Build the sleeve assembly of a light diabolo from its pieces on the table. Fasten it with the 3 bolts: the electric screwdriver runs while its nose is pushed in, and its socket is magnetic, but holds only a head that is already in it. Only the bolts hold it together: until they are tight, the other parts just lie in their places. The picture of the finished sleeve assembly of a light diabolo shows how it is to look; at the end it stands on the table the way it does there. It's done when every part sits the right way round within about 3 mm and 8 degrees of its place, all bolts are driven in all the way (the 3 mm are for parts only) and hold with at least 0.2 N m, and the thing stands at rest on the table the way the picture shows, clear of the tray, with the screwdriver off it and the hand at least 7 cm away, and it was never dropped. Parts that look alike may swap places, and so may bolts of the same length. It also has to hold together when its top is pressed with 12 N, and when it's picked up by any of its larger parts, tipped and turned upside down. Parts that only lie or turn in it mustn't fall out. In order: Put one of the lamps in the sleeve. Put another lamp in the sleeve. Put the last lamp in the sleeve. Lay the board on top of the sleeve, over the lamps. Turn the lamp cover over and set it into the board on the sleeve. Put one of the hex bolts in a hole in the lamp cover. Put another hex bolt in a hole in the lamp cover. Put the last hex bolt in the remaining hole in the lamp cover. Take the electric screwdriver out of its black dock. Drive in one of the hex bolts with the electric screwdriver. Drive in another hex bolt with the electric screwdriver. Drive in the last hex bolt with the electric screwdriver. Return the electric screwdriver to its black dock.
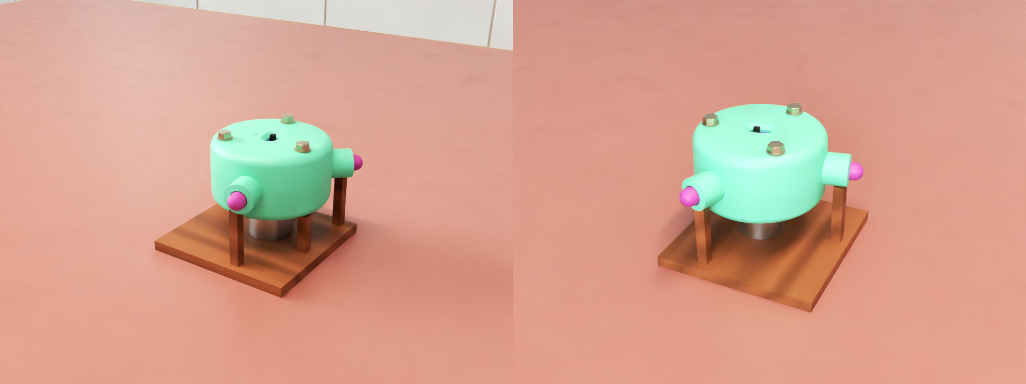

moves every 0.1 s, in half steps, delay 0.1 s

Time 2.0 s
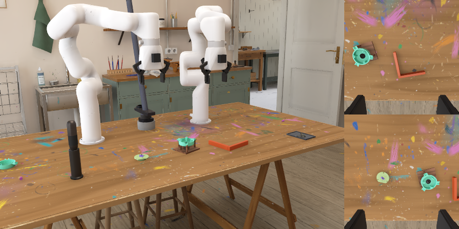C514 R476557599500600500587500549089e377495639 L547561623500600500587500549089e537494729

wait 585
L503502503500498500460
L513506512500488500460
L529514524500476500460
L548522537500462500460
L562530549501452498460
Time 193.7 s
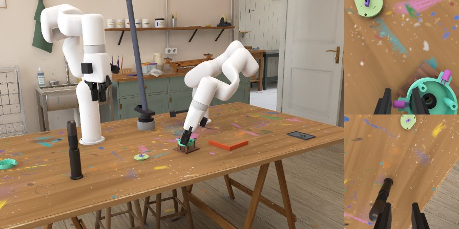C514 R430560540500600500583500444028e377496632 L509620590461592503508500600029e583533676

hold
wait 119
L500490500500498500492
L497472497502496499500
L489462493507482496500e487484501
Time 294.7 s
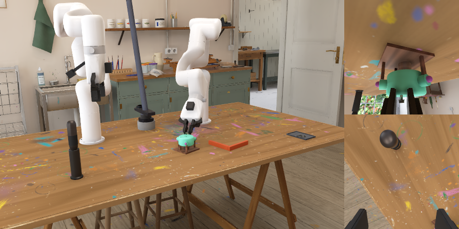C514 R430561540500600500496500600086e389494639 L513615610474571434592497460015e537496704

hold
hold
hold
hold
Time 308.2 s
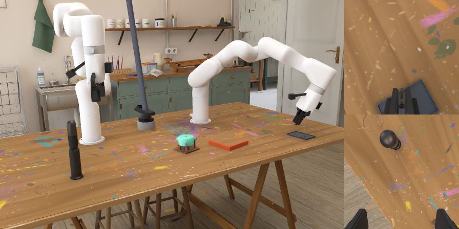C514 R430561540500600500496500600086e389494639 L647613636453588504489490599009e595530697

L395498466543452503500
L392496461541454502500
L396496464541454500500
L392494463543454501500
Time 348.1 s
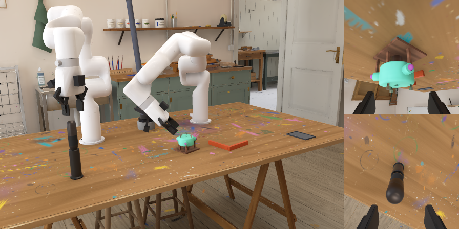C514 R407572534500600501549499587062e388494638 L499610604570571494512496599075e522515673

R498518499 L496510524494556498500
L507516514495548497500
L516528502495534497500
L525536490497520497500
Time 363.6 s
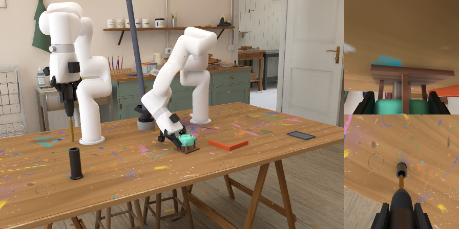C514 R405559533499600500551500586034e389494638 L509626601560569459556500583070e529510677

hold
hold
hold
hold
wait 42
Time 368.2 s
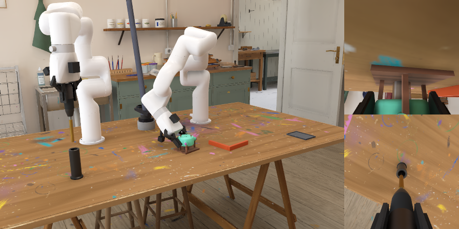C514 R405559533499600500551500586034e389494638 L509626601560569459556500583070e529510677

hold
hold
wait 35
R505498503500498500500
R518498511500490500500
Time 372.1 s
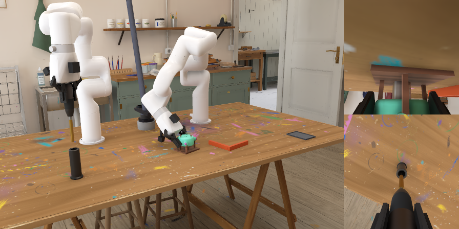C514 R405559533499600500551500586034e389494638 L509626601560569459556500583070e529510677

R536498522500480500500
R557498536500468500500
R572500548500458500500
R587500554500450500500
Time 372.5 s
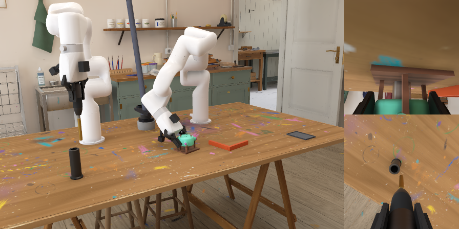C514 R413559538500600500536500593034e387494641 L509626601560569459556500583070e529510677

R591502557500448500500e481502518 L499508502
R595504562500446500500
R590504565500446500500 L499506502
R590506565502444501500
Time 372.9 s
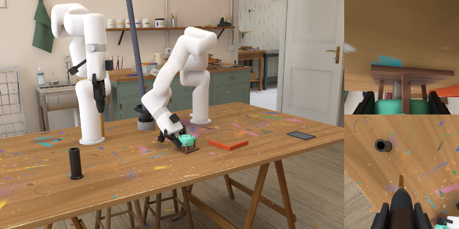C514 R432560550499600500499500600034e384494645 L509626601560569459556500583070e529510677

R590506561502446501500
R596504560501446498500
R596502560500446500500 L499508502
R593498562500446500500
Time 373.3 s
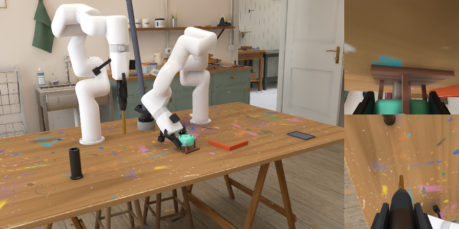C514 R451561563499600500462500592034e384494646 L509626601560569459556500583070e529510677

R597500565500444500500
R594500560501446498500 L499506502
R593506562500446500500
R595508564500446500500
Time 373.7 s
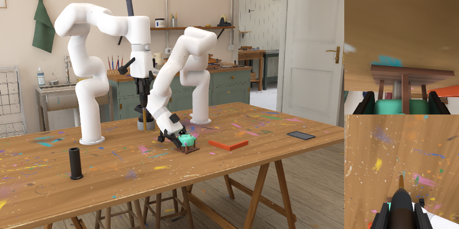C514 R470562575499600500429499570034e387494644 L509626601560569459556500583070e529510677

R595504562500446500500
R595502556500446500500
R593502555500446500500
R591504557501448498500
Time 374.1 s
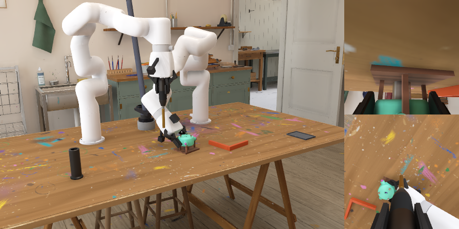C514 R490563588499600499407499538034e395494640 L509626601560569459556500583070e529510677

R574510548501458498500
R556522538500468500500
R535534524500480500500
R516540508
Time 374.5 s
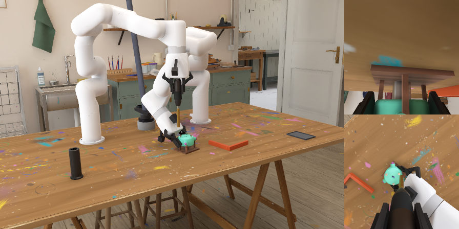C514 R504566597499600499401499511034e405495637 L509626601560569459556500583070e529510677

R506534502
R500518500
hold
hold
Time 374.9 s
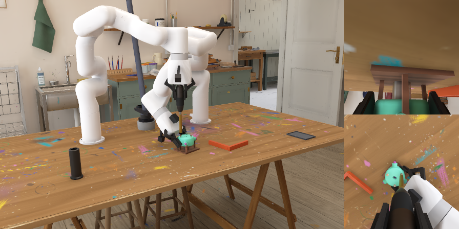C514 R505572597499600499400499509034e407495636 L509626601560569459556500583070e529510677

L499508502
R498498499500498500500
hold
R501498498500500500500 L499506502
hold
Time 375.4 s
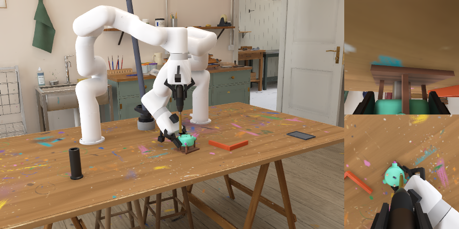C514 R505572597499600499400499508034e407495636 L509626601560569459556500583070e529510677

R500498500
hold
hold
hold
hold
L499508502
hold
L499506502
hold
hold
hold
hold
L499508502
hold
L499506502
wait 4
L499508502
hold
L499506502
hold
hold
R501502498
R501510498
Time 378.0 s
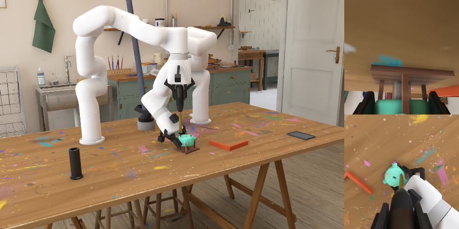C514 R505572597499600499400499508034e407495636 L509626601560569459556500583070e529510677

R499512498
R499508498
L499508502
hold
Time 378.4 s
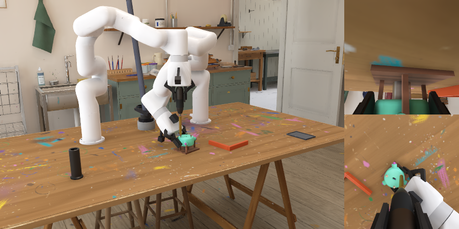C514 R505574597499600499400499508034e407495636 L509626601560569459556500583070e529510677

L499506502
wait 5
R500502500
R502506501
R499510502
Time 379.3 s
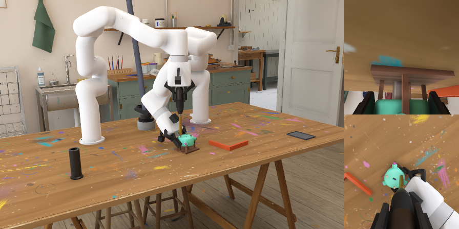C514 R505575597499600499400499508034e407495636 L509626601560569459556500583070e529510677

R499510502
R500512500 L499508502
R500512500
L499506502
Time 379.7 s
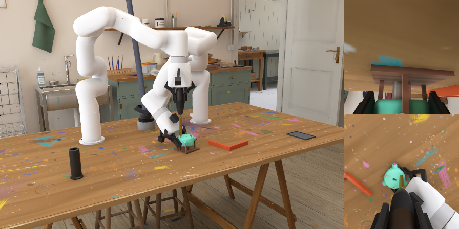C514 R505576597499600499400499508034e407495636 L509626601560569459556500583070e529510677

R498510501
R500508500
hold
R500510500
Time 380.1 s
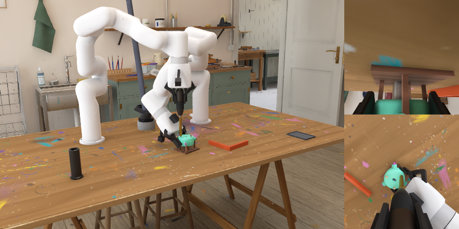C514 R505576597499600500400499508034e408495636 L509626601560569459556500583070e529510677

L499508502
R498510499
R498512499 L499506502
hold
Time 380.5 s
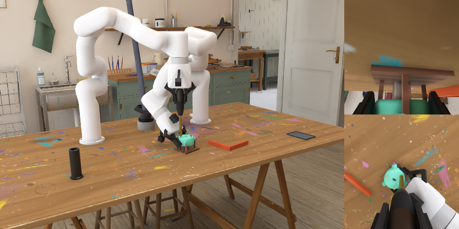C514 R505577597499600500400499508034e408495636 L509626601560569459556500583070e529510677

hold
hold
hold
R500512500
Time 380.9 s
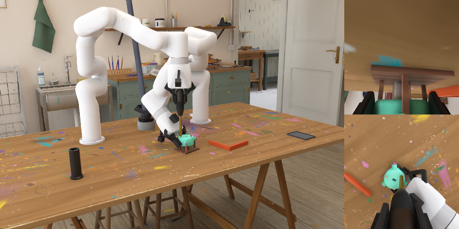C514 R505577597499600500400499508034e408495636 L509626601560569459556500583070e529510677

hold
hold
R498510501 L499508502
hold
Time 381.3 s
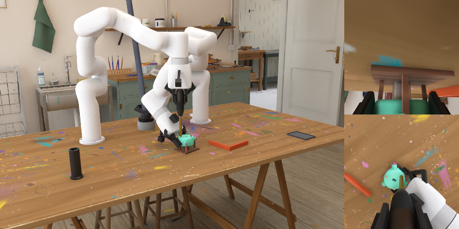C514 R505577597499600500400499508034e408495636 L509626601560569459556500583070e529510677

R498512499 L499506502
hold
hold
hold
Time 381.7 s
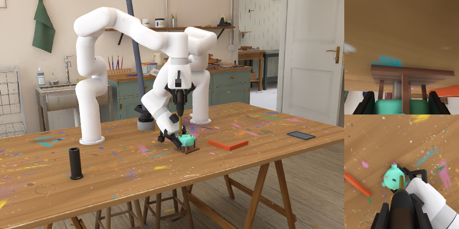C514 R505577597499600500400499508034e408495636 L509626601560569459556500583070e529510677

hold
hold
R498512501
L499508502
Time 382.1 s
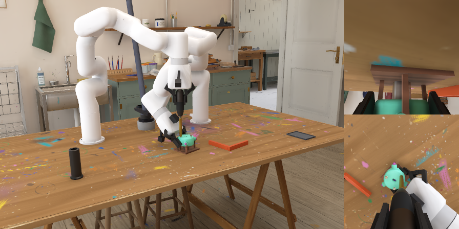C514 R505577597499600500400499508034e408495636 L509626601560569459556500583070e529510677

hold
hold
R500512500 L499506502
hold
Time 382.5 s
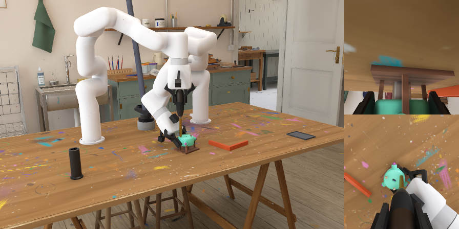C514 R505577597499600499400499508034e408495636 L509626601560569459556500583070e529510677

hold
hold
R498512501
hold
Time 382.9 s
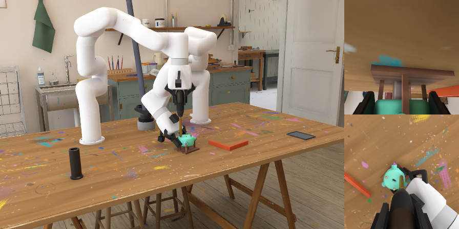C514 R505578597499600500400499508034e408495636 L509626601560569459556500583070e529510677

hold
hold
R498512499
hold
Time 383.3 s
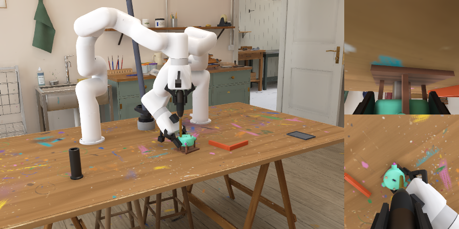C514 R505578597499600499400499508034e408495636 L509626601560569459556500583070e529510677

hold
hold
hold
hold
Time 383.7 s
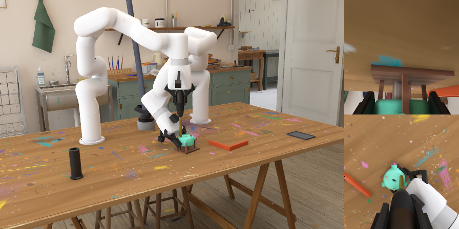C514 R505578597499600500400499508034e408495636 L509626601560569459556500583070e529510677

hold
hold
hold
hold
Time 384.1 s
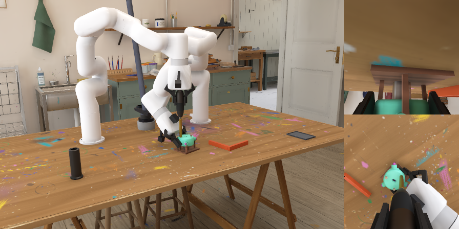C514 R505578597499600500400499507034e408495636 L509626601560569459556500583070e529510677

R500512500
hold
L499508502
hold
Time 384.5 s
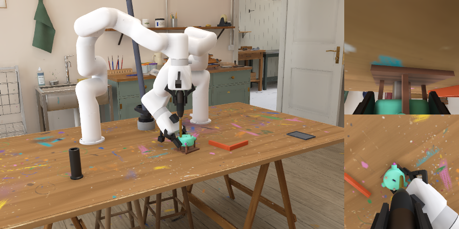C514 R505578597499600500400499508034e408495636 L509626601560569459556500583070e529510677

L499506502
hold
hold
hold
hold
L499508502
hold
L499506502
hold
hold
hold
hold
L499508502
hold
L499506502
hold
hold
hold
L499508502
hold
L499506502
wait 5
L499508502
hold
L499506502
hold
hold
hold
hold
L499508502
hold
L499506502
hold
hold
hold
L499508502
hold
R498504499
R498490499 L499506502
R498476501500498500500
R499466504500496500500
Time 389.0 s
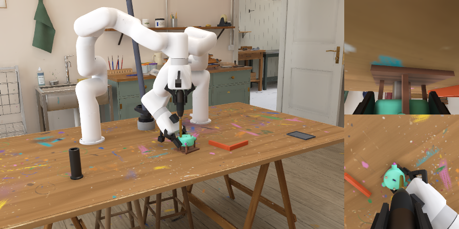C514 R505577597499600500400499508034e408495636 L509626601560569459556500583070e529510677

R505460512500488500500
R515480522500474500500
R523498531500464500500
R528500534500460500500 L501508502
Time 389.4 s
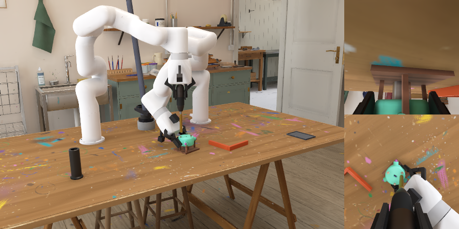C514 R506572599500600499400500499034e407495637 L509626601560569459556500583070e529510677

R525498531500464500500
R518500527500470500500
R510500517500480500500 L499506502
hold
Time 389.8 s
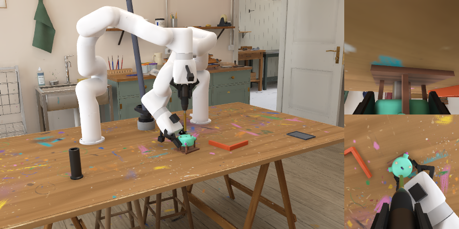C514 R511573606499600499403499474034e410496636 L509626601560569459556500583070e529510677

L499508502
R500500500
hold
L499506502
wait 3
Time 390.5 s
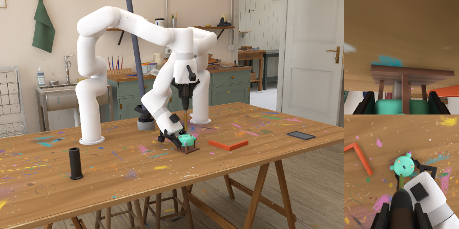C514 R511573606500600499404499470034e410496636 L509626601560569459556500583070e529510677

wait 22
R502504501
R502510501
R502512501
L499508502
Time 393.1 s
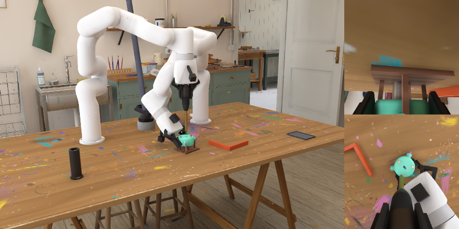C514 R511574606499600499404499470034e410496636 L509626601560569459556500583070e529510677

hold
L499506502
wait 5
R500500500
R499502498500498500500
R499506498
R499510498
